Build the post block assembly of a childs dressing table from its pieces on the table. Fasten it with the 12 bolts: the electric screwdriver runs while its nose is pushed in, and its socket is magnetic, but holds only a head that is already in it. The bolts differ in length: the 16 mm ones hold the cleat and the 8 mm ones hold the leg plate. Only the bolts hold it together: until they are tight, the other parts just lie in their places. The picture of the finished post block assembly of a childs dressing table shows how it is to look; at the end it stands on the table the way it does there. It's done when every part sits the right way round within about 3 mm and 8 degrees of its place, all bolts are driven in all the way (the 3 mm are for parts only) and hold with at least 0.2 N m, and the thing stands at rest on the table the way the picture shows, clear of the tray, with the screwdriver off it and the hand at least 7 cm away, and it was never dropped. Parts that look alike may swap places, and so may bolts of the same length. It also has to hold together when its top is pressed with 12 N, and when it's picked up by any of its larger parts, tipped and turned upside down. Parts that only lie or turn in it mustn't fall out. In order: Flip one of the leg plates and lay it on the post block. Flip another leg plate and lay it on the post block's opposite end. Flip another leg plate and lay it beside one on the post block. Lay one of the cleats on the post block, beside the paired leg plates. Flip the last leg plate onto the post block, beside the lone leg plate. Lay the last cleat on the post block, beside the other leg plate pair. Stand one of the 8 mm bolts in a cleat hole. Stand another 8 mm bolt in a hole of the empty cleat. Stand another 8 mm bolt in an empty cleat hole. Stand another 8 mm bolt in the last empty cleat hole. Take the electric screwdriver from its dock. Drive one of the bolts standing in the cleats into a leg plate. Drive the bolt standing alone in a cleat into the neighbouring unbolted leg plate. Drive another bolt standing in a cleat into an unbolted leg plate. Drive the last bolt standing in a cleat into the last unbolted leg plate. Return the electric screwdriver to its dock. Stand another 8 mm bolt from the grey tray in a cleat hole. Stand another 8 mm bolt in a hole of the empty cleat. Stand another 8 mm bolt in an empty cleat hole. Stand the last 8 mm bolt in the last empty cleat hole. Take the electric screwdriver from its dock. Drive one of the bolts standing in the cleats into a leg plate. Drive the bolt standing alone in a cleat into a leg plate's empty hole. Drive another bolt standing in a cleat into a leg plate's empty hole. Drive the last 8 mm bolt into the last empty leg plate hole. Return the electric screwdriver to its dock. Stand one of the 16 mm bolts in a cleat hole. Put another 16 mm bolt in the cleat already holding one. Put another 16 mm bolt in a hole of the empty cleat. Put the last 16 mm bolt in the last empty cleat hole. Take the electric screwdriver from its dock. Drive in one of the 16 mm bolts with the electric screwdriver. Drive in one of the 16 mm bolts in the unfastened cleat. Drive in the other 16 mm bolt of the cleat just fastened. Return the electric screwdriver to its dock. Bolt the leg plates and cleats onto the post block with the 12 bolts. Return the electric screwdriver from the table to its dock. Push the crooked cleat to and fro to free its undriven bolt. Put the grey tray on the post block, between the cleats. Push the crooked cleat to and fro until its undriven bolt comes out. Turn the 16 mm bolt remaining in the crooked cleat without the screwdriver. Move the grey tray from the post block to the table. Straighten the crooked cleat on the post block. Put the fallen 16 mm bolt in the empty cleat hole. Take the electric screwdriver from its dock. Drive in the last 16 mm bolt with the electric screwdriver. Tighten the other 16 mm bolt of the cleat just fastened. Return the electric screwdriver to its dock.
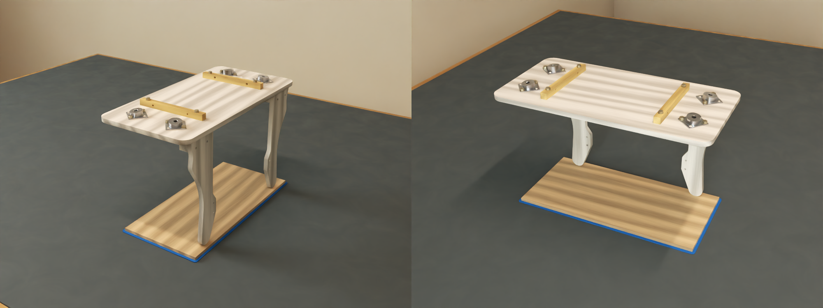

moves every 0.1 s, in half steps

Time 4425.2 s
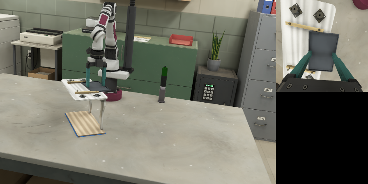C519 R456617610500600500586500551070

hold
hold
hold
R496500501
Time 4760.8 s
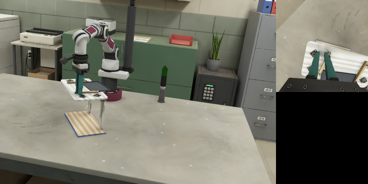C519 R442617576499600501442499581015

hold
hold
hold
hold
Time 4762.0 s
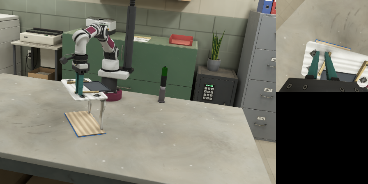C519 R442617576499600501442499582017

hold
hold
hold
hold
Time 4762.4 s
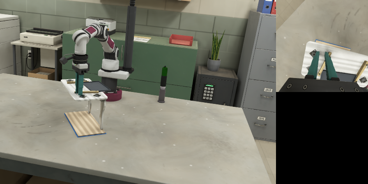C519 R442617576499600501442499582018

hold
hold
hold
hold
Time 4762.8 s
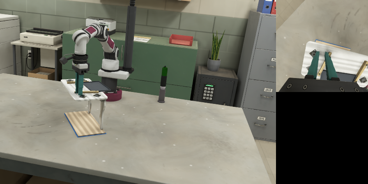C519 R442617576499600501442499581018

hold
hold
hold
hold
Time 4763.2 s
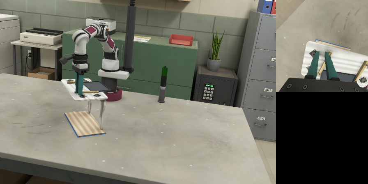C519 R442617576499600501442499581019

hold
hold
hold
hold
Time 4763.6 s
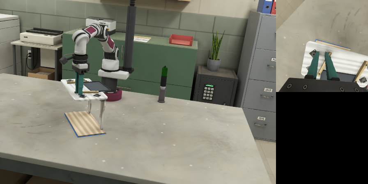C519 R442617576499600501442499581019

hold
hold
hold
hold
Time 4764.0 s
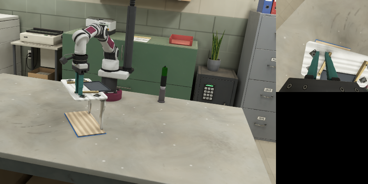C519 R442617576499600501442499581019

hold
hold
hold
hold
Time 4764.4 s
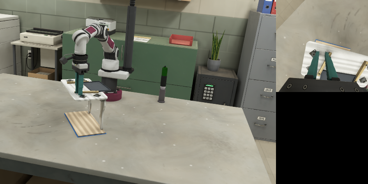C519 R442617576499600501442499581019

hold
hold
hold
hold
